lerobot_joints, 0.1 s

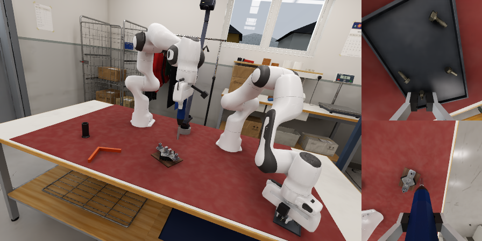R joints 36 15 10 94 -3 71 -43, 508 96 363, 0 0 -100, 100 0 0, 34. L joints -27 39 3 114 -3 28 -60, 605 608 19, -1 -1 -100, 61 79 -1, 12. Camera 1262 304 576, -90 -25 -35, -31 94 13
{"right_j1.pos": 36.3, "right_j2.pos": 15.3, "right_j3.pos": 10.4, "right_j4.pos": 93.9, "right_j5.pos": -2.8, "right_j6.pos": 71.2, "right_j7.pos": -42.7, "right_grip.pos": 43, "left_j1.pos": -27.3, "left_j2.pos": 38.6, "left_j3.pos": 2.6, "left_j4.pos": 113.9, "left_j5.pos": -3.3, "left_j6.pos": 27.7, "left_j7.pos": -60.2, "left_grip.pos": 15}

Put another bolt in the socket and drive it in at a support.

{"right_j1.pos": 36.3, "right_j2.pos": 15.3, "right_j3.pos": 10.4, "right_j4.pos": 93.8, "right_j5.pos": -2.8, "right_j6.pos": 71.3, "right_j7.pos": -42.7, "right_grip.pos": 30, "left_j1.pos": -27.3, "left_j2.pos": 38.7, "left_j3.pos": 2.6, "left_j4.pos": 113.7, "left_j5.pos": -3.3, "left_j6.pos": 27.8, "left_j7.pos": -60.2, "left_grip.pos": 29}
